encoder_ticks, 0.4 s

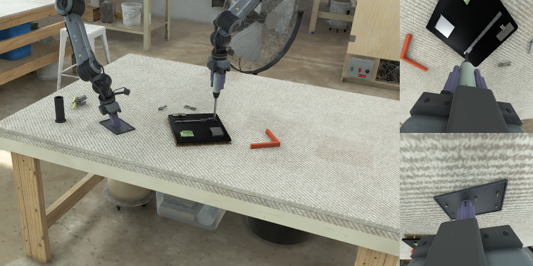R joints -33 29 -4 78 -41 -25 140, 115 -335 779, 2 29 -96, -100 9 0, 2. L joints 67 12 -116 90 -60 -22 78, 347 37 957, 0 0 -100, -100 0 0, 35. Torso joints 681. Base. Camera 1672 -1291 1663, -65 61 -45, 66 75 6
1675,2382,2002,2937,1579,1768,3639,2,2814,2181,733,3074,1364,1793,2932,35,681,0,0,2048

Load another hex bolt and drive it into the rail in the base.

1678,2381,2000,2932,1580,1769,3637,0,2812,2181,732,3069,1368,1793,2926,0,681,0,0,2048
